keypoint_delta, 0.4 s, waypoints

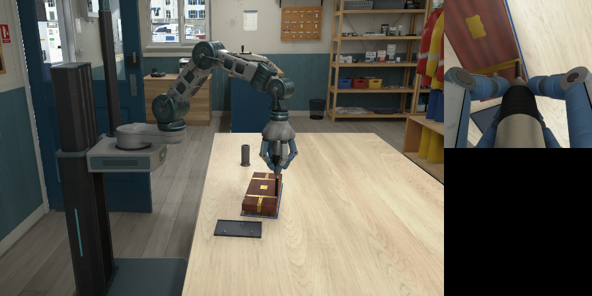R 184 447 1230, -2 100 -5, 28 -5 -96, 23, tips 0 -26 155, 28 0 156, 0 16 156, -15 0 156. Base. Camera 1374, 0 30 95, 100 1 0

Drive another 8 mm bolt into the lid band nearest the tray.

R500501501504500485495502513t499526485i463491476m492471480r536490472 B500500500
